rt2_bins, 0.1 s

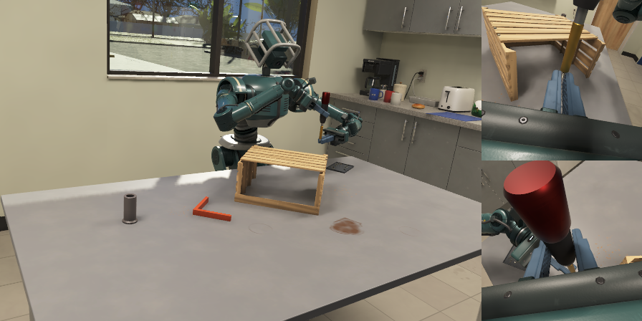R 474 7 299, 53 69 -49, 79 -61 0, 29. L 468 12 176, 13 -98 -18, -99 -13 0, 4. Base. Camera 1801 -1319 589, -79 54 -28, 54 84 8

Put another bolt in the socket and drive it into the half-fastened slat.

0 128 128 128 128 128 128 255 128 128 124 128 128 128 238 128 128 128
